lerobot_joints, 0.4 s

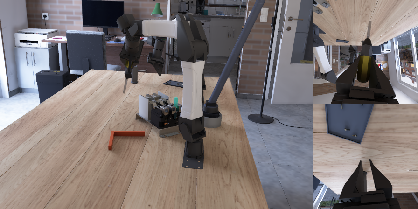R joints -47 18 93 62 81 -58, 296 -570 833, 20 2 -98, -20 98 -2, 22. L joints 38 3 90 39 59 -39, 365 -16 995, 20 -80 -57, 97 9 21, 30. Camera 65 1336 1302, 12 -94 -33, -99 -14 3
{"right_j1.pos": -47.4, "right_j2.pos": 18.1, "right_j3.pos": 93.3, "right_j4.pos": 61.8, "right_j5.pos": 80.7, "right_j6.pos": -58.5, "right_grip.pos": 29, "left_j1.pos": 37.8, "left_j2.pos": 3.1, "left_j3.pos": 89.8, "left_j4.pos": 38.6, "left_j5.pos": 59.5, "left_j6.pos": -39.2, "left_grip.pos": 40}

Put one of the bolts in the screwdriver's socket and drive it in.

{"right_j1.pos": -57.2, "right_j2.pos": 20.7, "right_j3.pos": 93.3, "right_j4.pos": 62.6, "right_j5.pos": 86.4, "right_j6.pos": -57.9, "right_grip.pos": 25, "left_j1.pos": 37.8, "left_j2.pos": 3.1, "left_j3.pos": 89.8, "left_j4.pos": 38.6, "left_j5.pos": 59.5, "left_j6.pos": -39.2, "left_grip.pos": 27}
